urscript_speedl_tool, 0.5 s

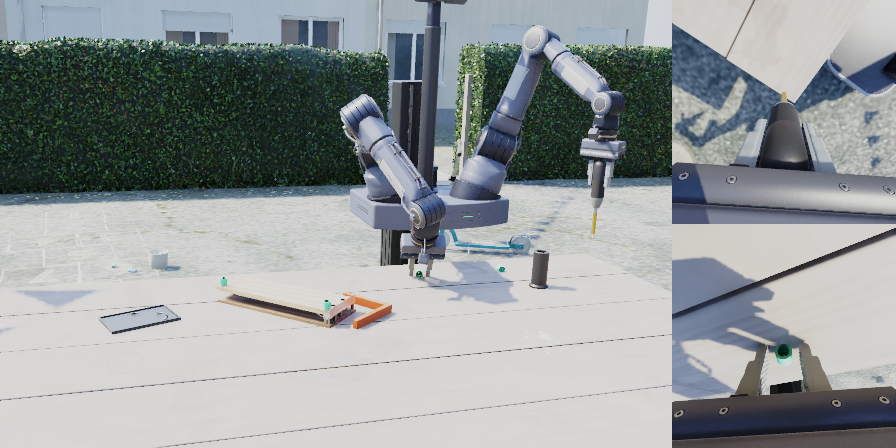R 231 520 1654, 2 85 53, -100 0 3, 32. L 768 307 1868, 0 100 0, -69 0 73, 36. Base. Camera 538, 0 23 97, 100 -2 0

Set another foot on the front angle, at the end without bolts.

speedl(in_tool([0.000, 0.000, 0.000, 0.00, 0.00, 0.00]), a=5) # right
rq_move(233) # right
speedl(in_tool([0.000, 0.000, 0.000, 0.00, 0.00, 0.00]), a=5) # left
rq_move(210) # left
set_base([0.000, 0.000, 0.000])
